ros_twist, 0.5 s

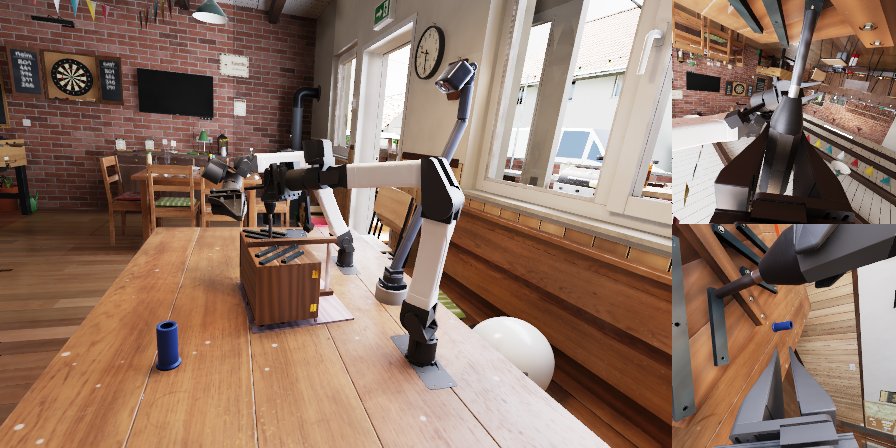R 459 -79 245, 13 89 -43, 20 40 89, 14. L 381 -62 301, 67 -72 -19, 73 68 -2, 34. Camera 474 923 483, -28 -93 -24, -96 27 7

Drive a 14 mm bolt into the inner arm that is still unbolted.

right_twist: {linear: {x: 0.000, y: 0.000, z: -0.001}, angular: {x: 0.00, y: 0.00, z: 0.00}}
right_gripper: {position: 0.014}
left_twist: {linear: {x: 0.000, y: 0.000, z: -0.001}, angular: {x: 0.00, y: 0.00, z: 0.00}}
left_gripper: {position: 0.023}
